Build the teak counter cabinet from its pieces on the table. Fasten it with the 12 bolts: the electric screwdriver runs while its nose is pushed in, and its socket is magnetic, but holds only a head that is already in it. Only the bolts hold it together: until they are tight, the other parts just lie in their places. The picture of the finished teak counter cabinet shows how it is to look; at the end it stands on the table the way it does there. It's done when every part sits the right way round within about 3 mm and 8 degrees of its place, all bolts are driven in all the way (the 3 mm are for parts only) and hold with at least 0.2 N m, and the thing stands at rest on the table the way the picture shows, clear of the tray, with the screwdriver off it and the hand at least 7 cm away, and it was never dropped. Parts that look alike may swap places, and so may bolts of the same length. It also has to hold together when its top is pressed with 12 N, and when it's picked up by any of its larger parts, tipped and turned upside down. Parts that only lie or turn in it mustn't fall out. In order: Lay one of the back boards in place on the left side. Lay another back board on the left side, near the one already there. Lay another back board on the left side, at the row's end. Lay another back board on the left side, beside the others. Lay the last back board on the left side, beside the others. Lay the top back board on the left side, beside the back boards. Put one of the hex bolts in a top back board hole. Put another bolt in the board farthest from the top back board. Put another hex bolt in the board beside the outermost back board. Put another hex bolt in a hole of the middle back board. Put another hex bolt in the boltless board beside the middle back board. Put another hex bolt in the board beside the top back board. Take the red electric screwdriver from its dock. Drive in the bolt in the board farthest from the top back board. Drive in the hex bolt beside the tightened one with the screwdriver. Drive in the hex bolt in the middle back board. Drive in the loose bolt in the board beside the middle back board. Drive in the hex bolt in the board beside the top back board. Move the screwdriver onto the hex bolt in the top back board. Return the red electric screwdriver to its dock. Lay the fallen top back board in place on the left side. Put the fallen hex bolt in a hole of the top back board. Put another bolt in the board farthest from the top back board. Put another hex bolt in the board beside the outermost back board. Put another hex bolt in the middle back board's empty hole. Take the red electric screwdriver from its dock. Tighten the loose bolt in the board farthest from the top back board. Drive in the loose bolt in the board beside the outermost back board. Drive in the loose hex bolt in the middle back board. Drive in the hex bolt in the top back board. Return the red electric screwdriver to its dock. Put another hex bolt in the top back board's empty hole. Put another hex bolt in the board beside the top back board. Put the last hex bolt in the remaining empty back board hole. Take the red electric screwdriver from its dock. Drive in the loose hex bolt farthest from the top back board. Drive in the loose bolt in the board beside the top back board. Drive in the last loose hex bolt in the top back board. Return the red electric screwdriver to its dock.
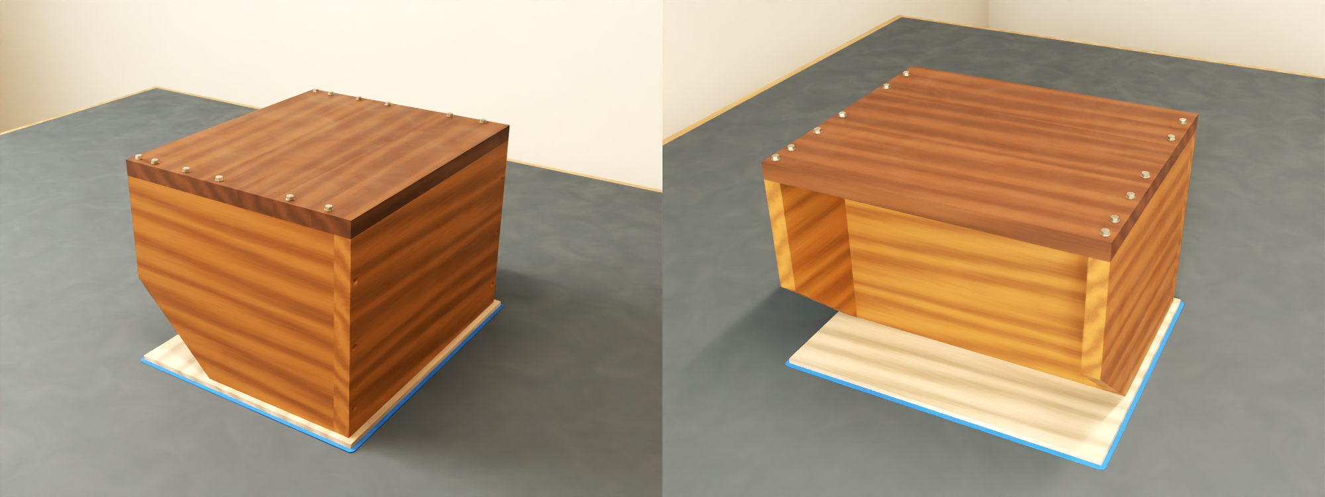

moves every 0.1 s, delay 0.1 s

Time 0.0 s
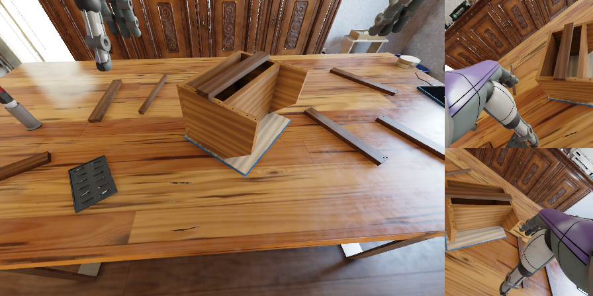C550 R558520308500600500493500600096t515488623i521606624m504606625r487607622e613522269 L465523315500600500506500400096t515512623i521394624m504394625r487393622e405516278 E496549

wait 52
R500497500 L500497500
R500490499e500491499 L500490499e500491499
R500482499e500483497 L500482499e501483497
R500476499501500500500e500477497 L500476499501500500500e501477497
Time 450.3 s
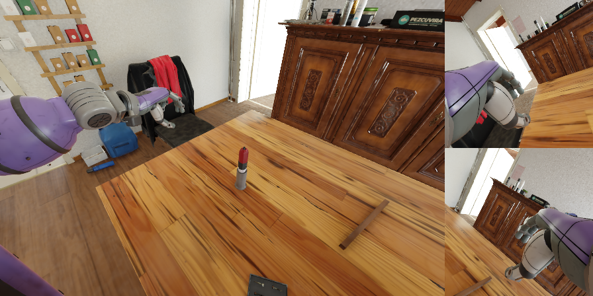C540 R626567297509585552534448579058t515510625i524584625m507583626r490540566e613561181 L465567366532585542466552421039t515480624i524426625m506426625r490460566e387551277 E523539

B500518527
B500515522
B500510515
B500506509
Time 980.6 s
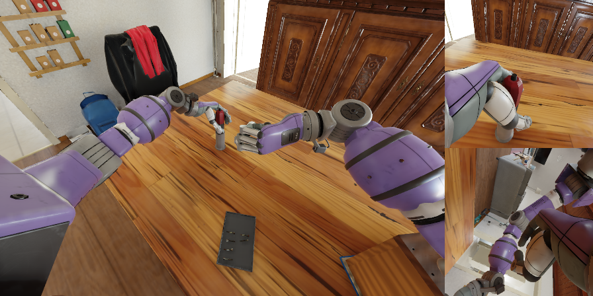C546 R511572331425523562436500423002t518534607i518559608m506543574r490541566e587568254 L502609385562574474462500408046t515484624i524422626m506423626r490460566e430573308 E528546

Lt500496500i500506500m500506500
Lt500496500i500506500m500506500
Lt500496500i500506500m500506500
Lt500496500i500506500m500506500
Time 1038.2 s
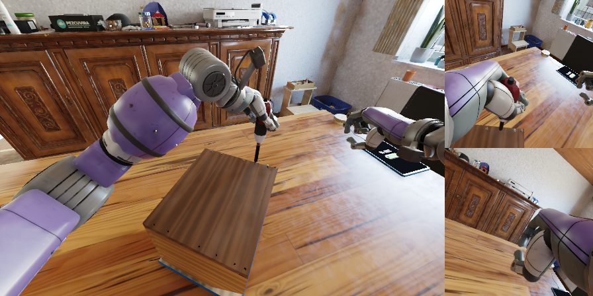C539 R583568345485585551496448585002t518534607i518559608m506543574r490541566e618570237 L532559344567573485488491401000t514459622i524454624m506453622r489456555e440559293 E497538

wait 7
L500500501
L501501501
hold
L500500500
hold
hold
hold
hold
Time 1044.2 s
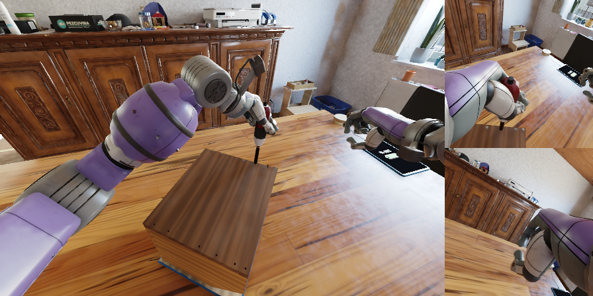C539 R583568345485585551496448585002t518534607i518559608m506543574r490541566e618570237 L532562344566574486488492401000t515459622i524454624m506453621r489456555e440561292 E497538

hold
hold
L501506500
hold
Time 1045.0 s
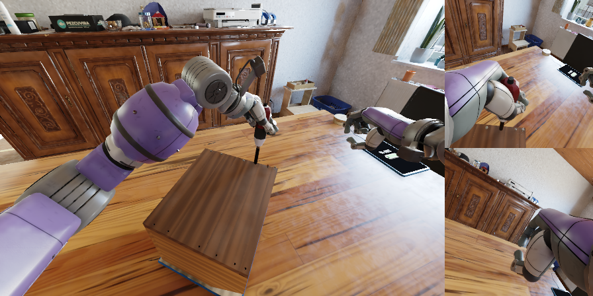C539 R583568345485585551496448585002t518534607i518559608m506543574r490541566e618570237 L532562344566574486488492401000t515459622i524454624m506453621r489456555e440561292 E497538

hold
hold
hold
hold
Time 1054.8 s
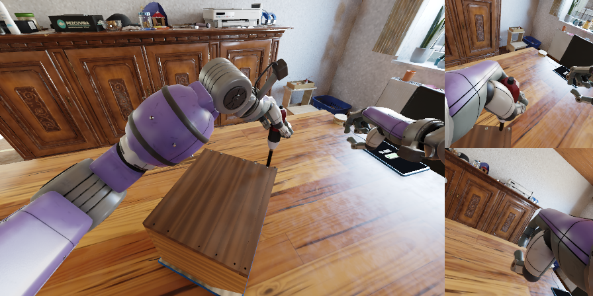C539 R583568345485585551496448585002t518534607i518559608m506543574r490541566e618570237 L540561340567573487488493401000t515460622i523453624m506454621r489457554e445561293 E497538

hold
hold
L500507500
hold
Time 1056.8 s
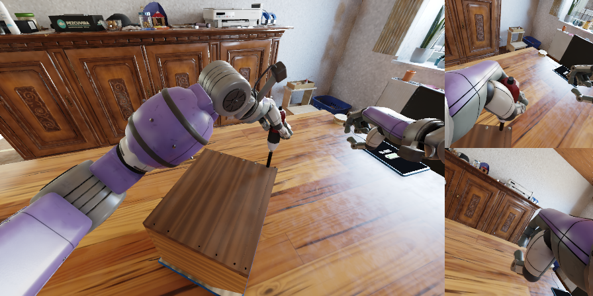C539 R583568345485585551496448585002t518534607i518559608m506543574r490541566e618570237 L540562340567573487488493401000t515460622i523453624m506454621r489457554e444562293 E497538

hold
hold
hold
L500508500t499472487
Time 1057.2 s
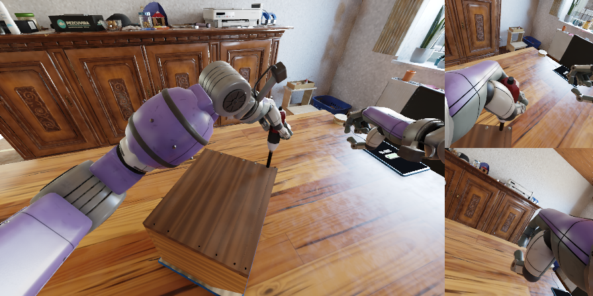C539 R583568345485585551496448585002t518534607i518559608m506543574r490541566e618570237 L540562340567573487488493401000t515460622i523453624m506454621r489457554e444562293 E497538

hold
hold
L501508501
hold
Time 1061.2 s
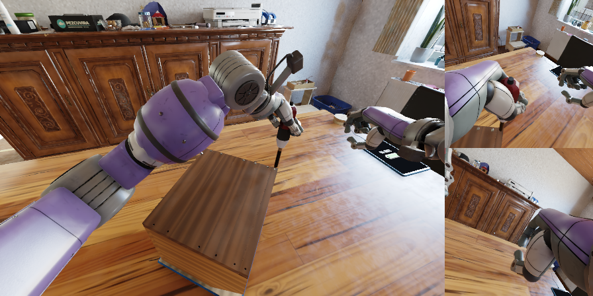C539 R583568345485585551496448585002t518534607i518559608m506543574r490541566e618570236 L545558338567573486488492401000t515459622i523453625m506454621r489457555e449560294 E497538

hold
Li495516492
L500500500500500501500
hold
hold
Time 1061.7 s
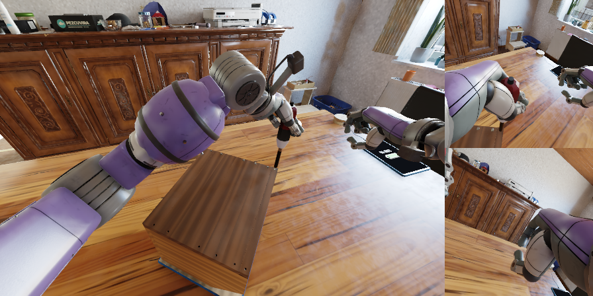C539 R583568345485585551496448585002t518534607i518559608m506543574r490541566e618570236 L545559338567573486488492401000t515459622i524454624m506454621r489457555e449560294 E497538

L499499500
Lm499513489
hold
hold
Li494514493m499514489
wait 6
Lm499514488
hold
hold
hold
hold
hold
Lm499515488
hold
hold
Lt502472487
L500500501
L501500502m499515487
L501500502
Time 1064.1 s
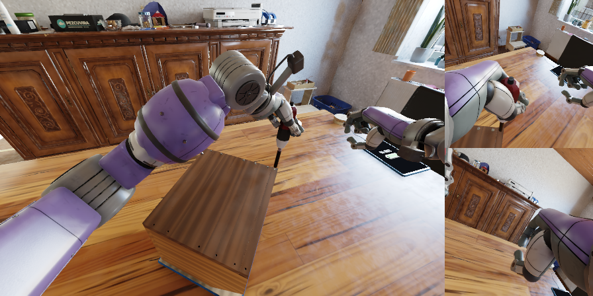C539 R583568345485585551496448585002t518534607i518559608m506543574r490541566e618570237 L545559338567573486488492401000t515460622i524454624m505454621r489457555e449559294 E497538

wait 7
Lm498516486
hold
hold
hold
Lm498515487
Li494514493
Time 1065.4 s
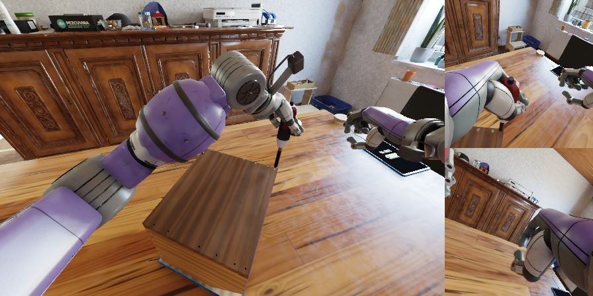C539 R583568345485585551496448585002t518534607i518559608m506543574r490541566e618570237 L545559339567573486488492401000t515460622i524453624m506454621r489457555e449559294 E497538

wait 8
Li495514493
Lm498516486
hold
hold
L500500500
L501500500
hold
hold
hold
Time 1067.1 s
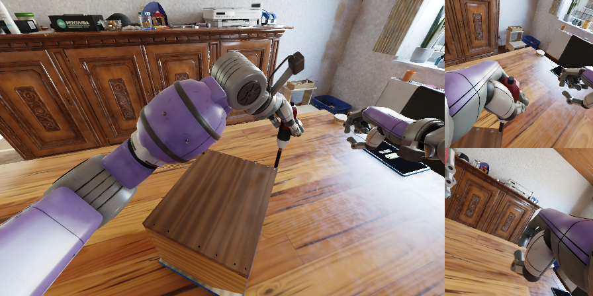C539 R583568345485585551496448585002t518534607i518559608m506543574r490541566e618570237 L545559339567573486488492401000t515459622i523454624m506454621r489457555e449559294 E497538

hold
hold
Lt501473487i495512494
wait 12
Li497512494
hold
hold
Li497512495
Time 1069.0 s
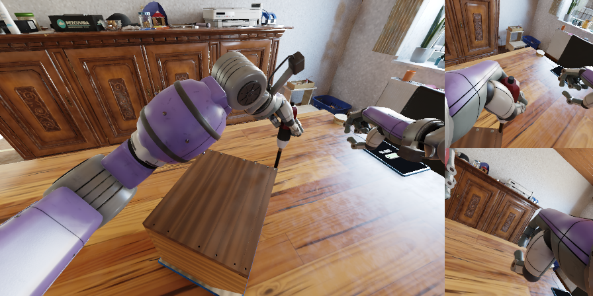C539 R583568345485585551496448585002t518534607i518559608m506543574r490541566e618570237 L545559339567573486488492401000t515459622i522453624m506454621r490457555e449559294 E497538

hold
hold
L500500500i493513494
Lt501473488i492514493
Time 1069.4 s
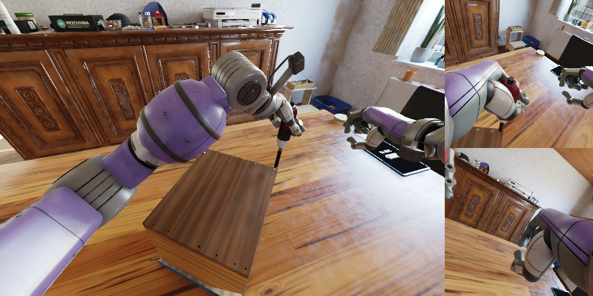C539 R583568345485585551496448585002t518534607i518559608m506543574r490541566e618570237 L545559339567573486488492401000t515459622i526453625m506454621r489457555e449559294 E497538

L500502500i493515493
L500503500i495514493
L500505500i495513494
L500507500i495516492
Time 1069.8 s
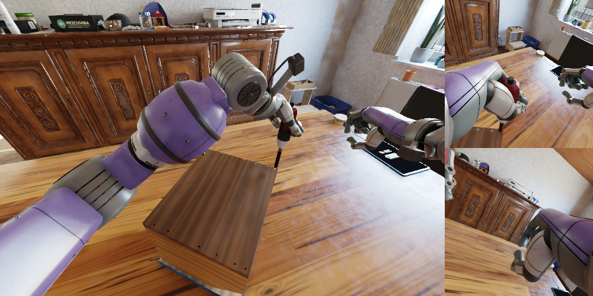C539 R583568345485585551496448585002t518534607i518559608m506543574r490541566e618570237 L545559339567573486488493401000t515460623i524451625m506455620r489457554e450560294 E497538

L500507500
L500507500i495514493
Li496512494
L500506501
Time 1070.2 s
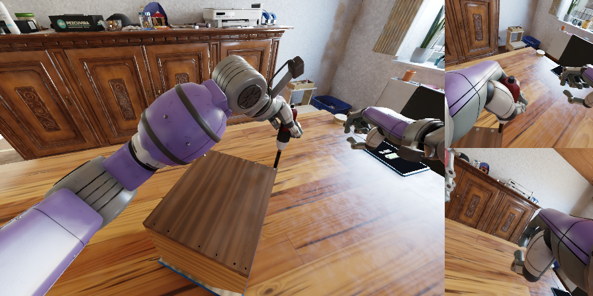C539 R583568345485585551496448585002t518534607i518559608m506543574r490541566e618570237 L545560339567573487488493401000t515460623i522453625m506455620r490457554e450560294 E497538

hold
L500506500
hold
Li495511495
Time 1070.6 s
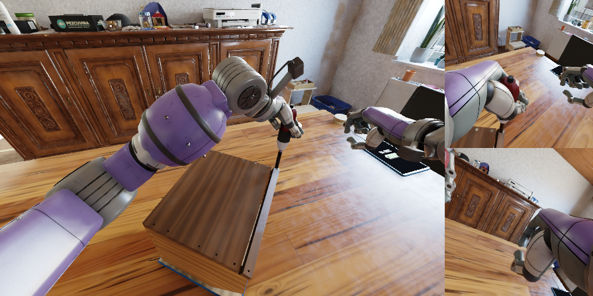C539 R583568345485585551496448585002t518534607i518559608m506543574r490541566e618570237 L546561339567573487488493401000t515459623i524454624m506454621r489457555e449561294 E497538

L499506501
hold
L499506501i493512494
Li493513494
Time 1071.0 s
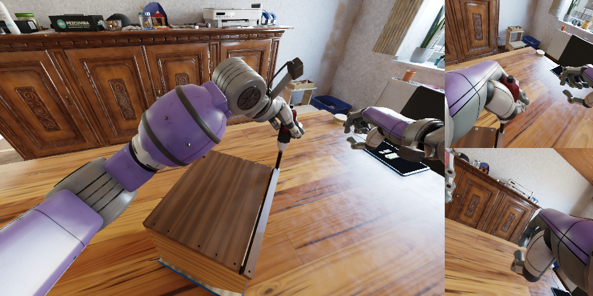C539 R583568345485585551496448585002t518534607i518559608m506543574r490541566e618570237 L546561339567573486488493401000t516459623i526453625m506455621r489457554e449561294 E497538

hold
hold
L499506501i495516492
hold
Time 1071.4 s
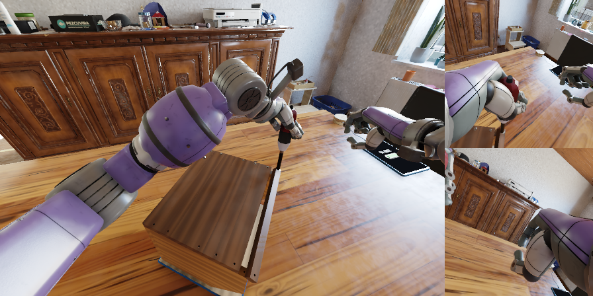C539 R583568345485585551496448585002t518534607i518559608m506543574r490541566e618570237 L546561339568572486488492401000t516459623i523452625m506455621r489457554e449561294 E497538

Lt500473487i496515493
Li495512494
hold
hold
hold
Li496513494
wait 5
L498506501
hold
hold
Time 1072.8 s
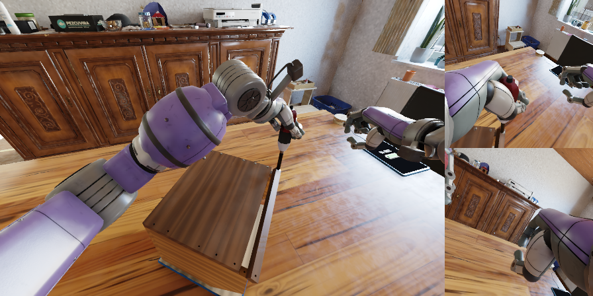C539 R583568345485585551496448585002t518534607i518559608m506543574r490541566e618570237 L546561339568572486488493401000t516459622i525453625m506454621r489457555e449561293 E497538

hold
L498506501
hold
hold
hold
L498507502
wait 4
L498508501
Li494513494
L500500501500500500500
L499500501500500501500m498515487
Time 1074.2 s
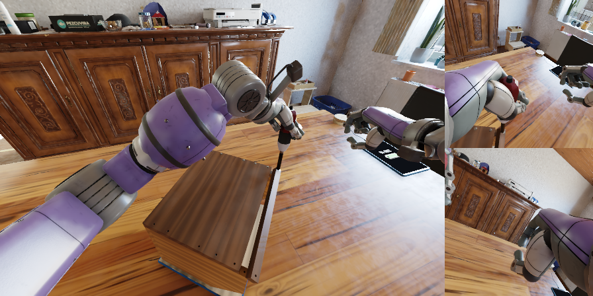C539 R583568345485585551496448585002t518534607i518559608m506543574r490541566e618570237 L546561339568572486488493401000t516459622i525452625m506454621r489457554e449562293 E497538

Li494516493
hold
hold
hold
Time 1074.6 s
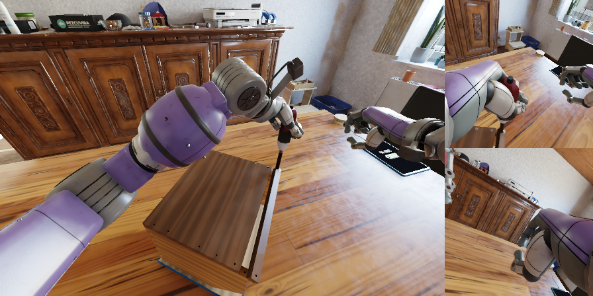C539 R583568345485585551496448585002t518534607i518559608m506543574r490541566e618570237 L546561339568572486488493401000t516459622i524452625m506455620r489457554e450561293 E497538

Li495515493
hold
L499502501
L499503501499500501500
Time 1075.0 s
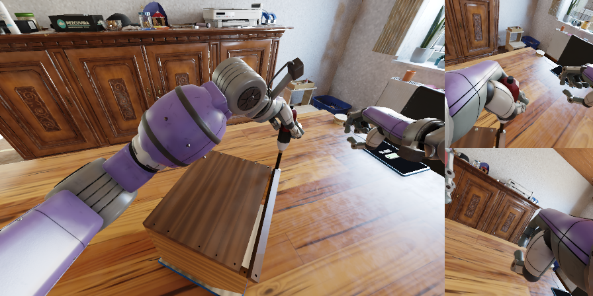C539 R583568345485585551496448585002t518534607i518559608m506543574r490541566e618570237 L546561339567573487488493401000t516459622i525452625m506455620r489457554e449561293 E497538

L500503501
hold
hold
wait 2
L500503499
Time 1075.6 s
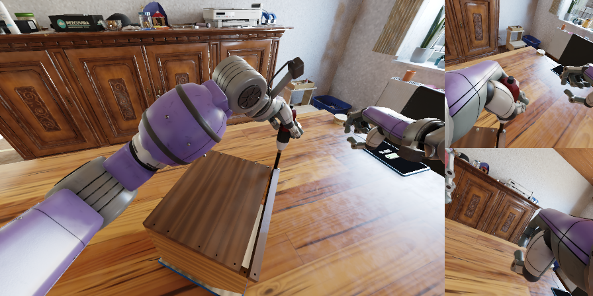C539 R583568345485585551496448585002t518534607i518559608m506543574r490541566e618570237 L545561339566573486488493401000t516459622i525452625m506455620r489457554e450560294 E497538

hold
L501503500
L501503500
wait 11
L501504499
hold
Li494515493
L500504500
hold
hold
hold
hold
hold
hold
Lt499473487
hold
hold
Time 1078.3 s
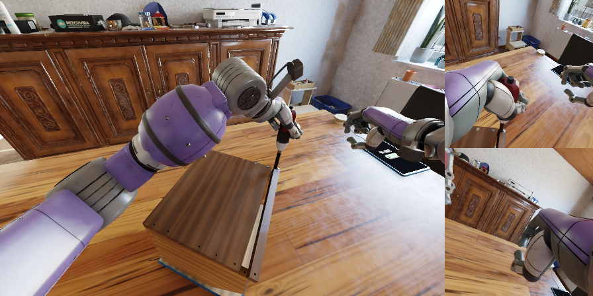C539 R583568345485585551496448585002t518534607i518559608m506543574r490541566e618570237 L545561339567573486488493401000t516459622i523451625m506455620r489457554e450561294 E497538

hold
hold
hold
hold
hold
L501504500
hold
hold
hold
L501505499
hold
hold
L500505500
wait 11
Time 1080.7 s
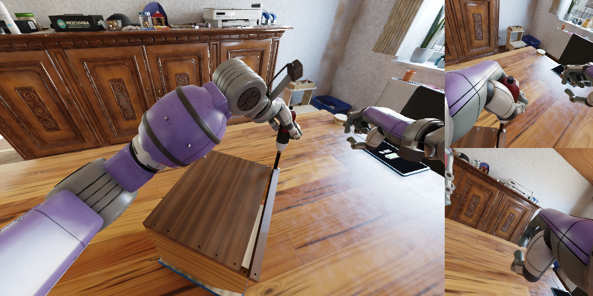C539 R583568345485585551496448585002t518534607i518559608m506543574r490541566e618570237 L545562339567573486488493401000t516459622i523451625m506455620r489457554e450561293 E497538

hold
L501506500
hold
Lt498473488
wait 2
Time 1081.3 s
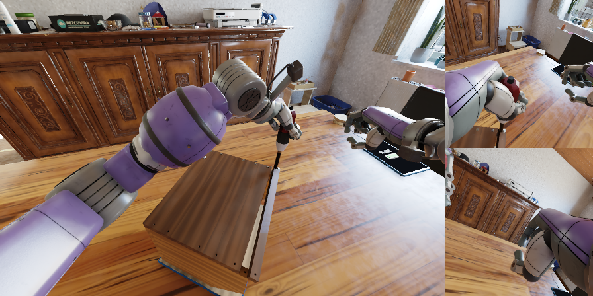C539 R583568345485585551496448585002t518534607i518559608m506543574r490541566e618570237 L545562339566573487488493401000t515459623i523451625m506455620r489457554e450561293 E497538

Li495515493
Lt499473487
hold
Li494512494
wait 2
L500506499
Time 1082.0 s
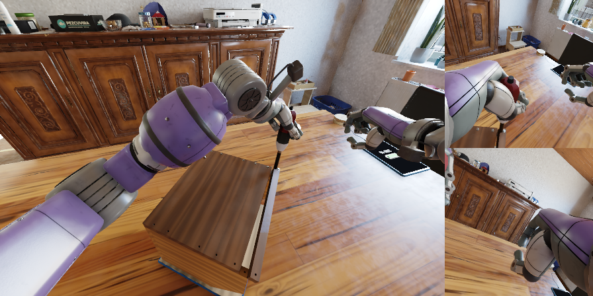C539 R583568345485585551496448585002t518534607i518559608m506543574r490541566e618570237 L545562339567573487488493401000t515459623i524453624m506455620r489457554e450561293 E497538

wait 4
Li496512495
hold
L501506500
Li497515493
Lt498473487
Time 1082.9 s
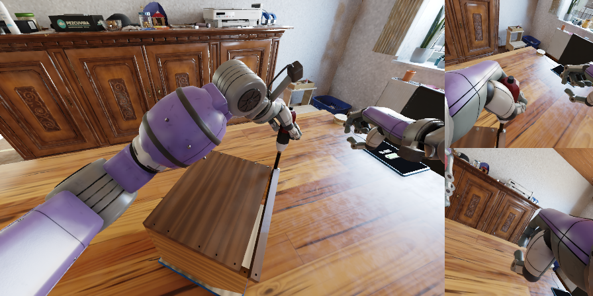C539 R583568345485585551496448585002t518534607i518559608m506543574r490541566e618570237 L545562339567573487488493401000t515459623i522452625m506455620r489457554e450561293 E497538

L500507500
Li497514494
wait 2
Li494512494
L501508500
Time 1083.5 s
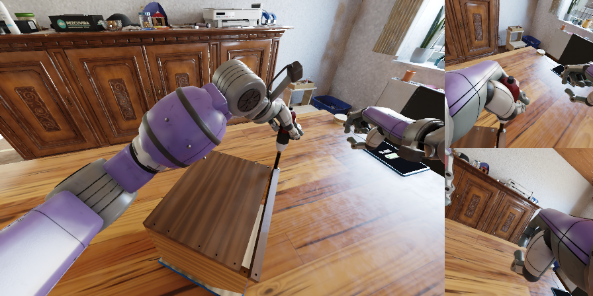C539 R583568345485585551496448585002t518534607i518559608m506543574r490541566e618570237 L545562339567573487488493401000t515459623i526453625m506455620r489457554e449561293 E497538

hold
Li500514494
Li501515493
hold
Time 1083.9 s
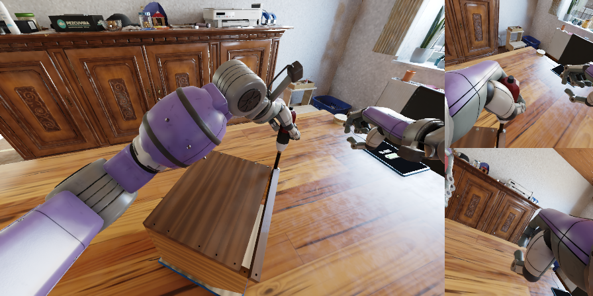C539 R583568345485585551496448585002t518534607i518559608m506543574r490541566e618570237 L545562339567573487488493401000t515459623i518451625m506455620r489457554e450561293 E497538

Li498514494
Li497510496
hold
Li494512495
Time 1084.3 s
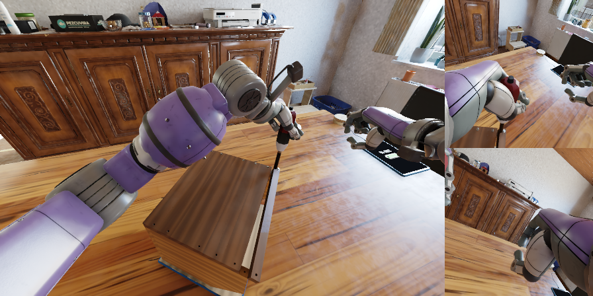C539 R583568345485585551496448585002t518534607i518559608m506543574r490541566e618570237 L545562339567573487488493401000t515459623i526452625m506455620r489457554e450561294 E497538

Li497515493
hold
Li496512495m498515487
hold
hold
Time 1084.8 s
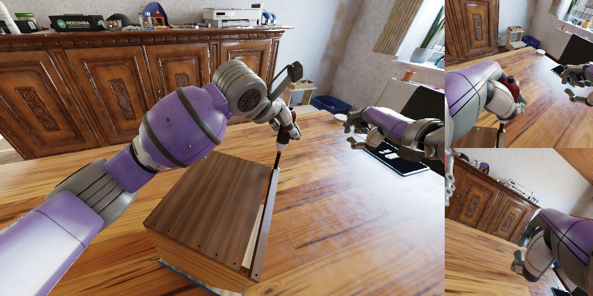C539 R583568345485585551496448585002t518534607i518559608m506543574r490541566e618570237 L545562339567573487488493401000t515459623i522452625m506455620r489457554e450561293 E497538

hold
Li494511495
hold
hold
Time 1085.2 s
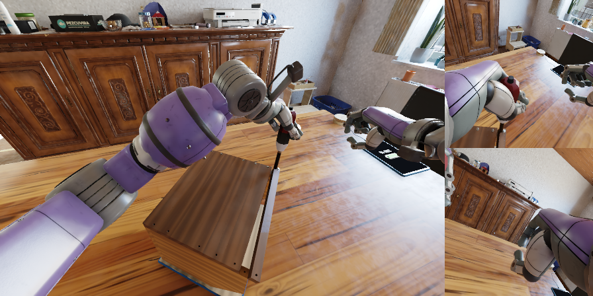C539 R583568345485585551496448585002t518534607i518559608m506543574r490541566e618570237 L545562339567573487488493401000t515459623i523452625m506455620r489457554e450561294 E497538

Li497514494
hold
hold
Li495512494
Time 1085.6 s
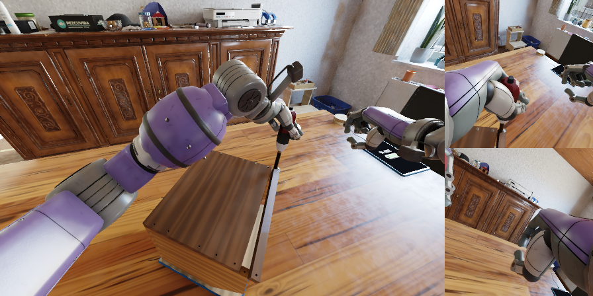C539 R583568345485585551496448585002t518534607i518559608m506543574r490541566e618570237 L545562339567573487488493401000t516459623i526452625m506455620r489457554e450561294 E497538

hold
hold
Li496515493
Li496515493
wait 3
Li495513494
hold
hold
Li494512495
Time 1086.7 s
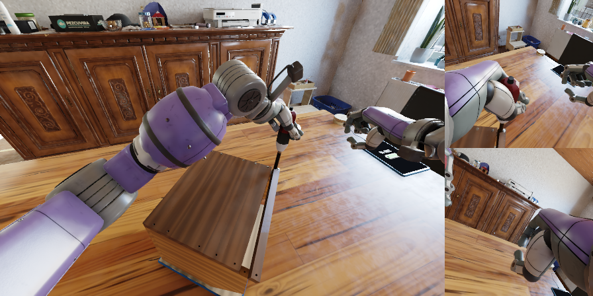C539 R583568345485585551496448585002t518534607i518559608m506543574r490541566e618570237 L545562339567573487488493401000t515460623i526452625m506455620r489457554e450561294 E497538

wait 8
Li493512494
hold
Li494511495
hold
L500507500
L500505500i495513494m498514488
L500503500
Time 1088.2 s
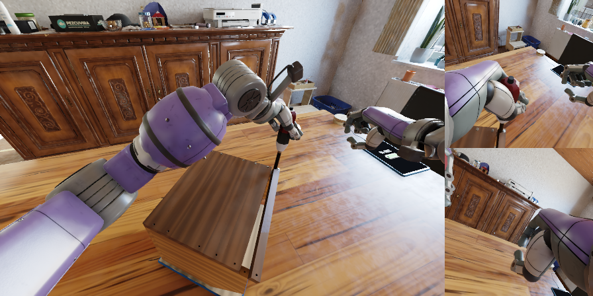C539 R583568345485585551496448585002t518534607i518559608m506543574r490541566e618570237 L545562339567573487488493401000t515460623i524452625m506455620r489457554e450561293 E497538

L500501500
L500499500
L500497500
L500497500
